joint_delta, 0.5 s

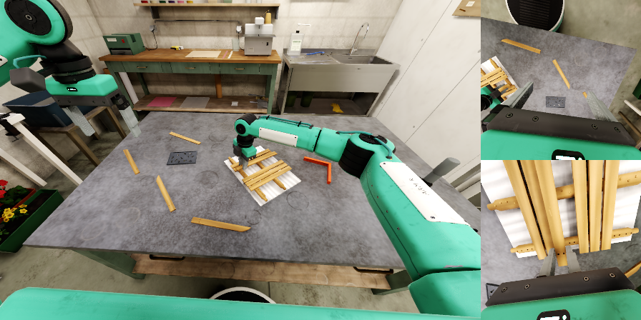R joints 83 11 -92 72 88 -83 -65, 654 20 69, -4 5 -100, -81 -59 1, 21. L joints 109 64 -75 115 112 -115 56, 454 336 376, 0 0 -100, 0 100 0, 110. Torso joints 560. Base. Camera 138 6 595, 72 4 -69, 5 -100 0

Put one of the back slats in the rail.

R493501498500494508503479 B500500500
